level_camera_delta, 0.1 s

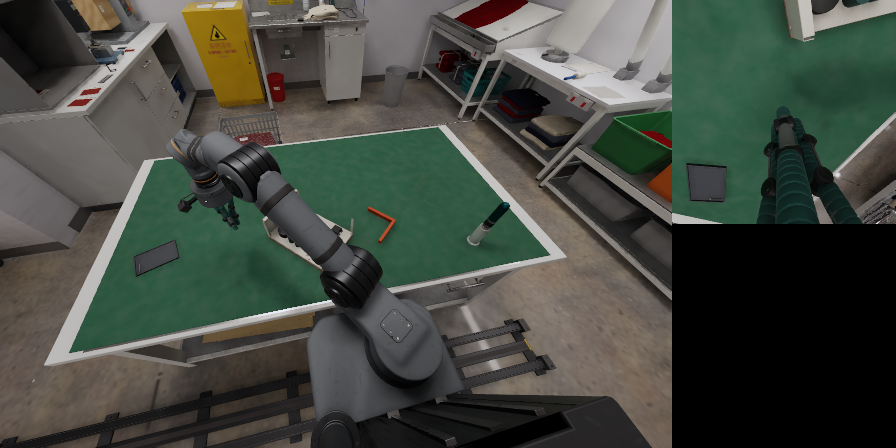R -354 622 464, 0 100 -1, 100 0 -7, 9. Base. Camera 773, 0 80 60, 100 0 0

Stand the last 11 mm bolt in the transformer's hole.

R499500499500500500497 B499470500
